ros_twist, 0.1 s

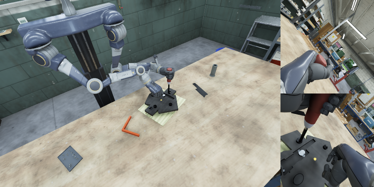R 342 318 116, 0 0 -100, 87 49 0, 1, tips 18 35 106, 18 59 108, 6 43 74, -10 40 66, -21 39 59. L 374 411 269, 82 -57 9, -56 -82 -10, 0, tips 37 -65 102, 19 -34 73, 5 -33 72, -9 -29 68, -21 -28 66. Base. Camera 941 -76 829, -67 30 -68, 50 86 -12

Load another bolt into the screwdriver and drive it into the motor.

right_twist: {linear: {x: 0.000, y: 0.000, z: 0.000}, angular: {x: 0.00, y: 0.00, z: 0.00}}
right_gripper: {position: 0.001}
right_thumb: {thumb_x: 0.000, thumb_y: 0.000, thumb_z: 0.000}
right_index: {index_x: 0.000, index_y: 0.000, index_z: 0.000}
right_middle: {middle_x: 0.000, middle_y: 0.000, middle_z: 0.000}
right_ring: {ring_x: 0.000, ring_y: 0.000, ring_z: 0.000}
right_little: {little_x: 0.000, little_y: 0.000, little_z: 0.000}
left_twist: {linear: {x: 0.000, y: 0.000, z: 0.000}, angular: {x: 0.00, y: 0.00, z: 0.00}}
left_gripper: {position: 0.001}
left_thumb: {thumb_x: 0.000, thumb_y: 0.000, thumb_z: 0.000}
left_index: {index_x: 0.000, index_y: 0.000, index_z: 0.000}
left_middle: {middle_x: 0.000, middle_y: 0.000, middle_z: 0.000}
left_ring: {ring_x: 0.000, ring_y: 0.000, ring_z: 0.000}
left_little: {little_x: 0.000, little_y: 0.000, little_z: 0.000}
cmd_vel: {linear: {x: 0.000, y: 0.000}, angular: {z: 0.00}}
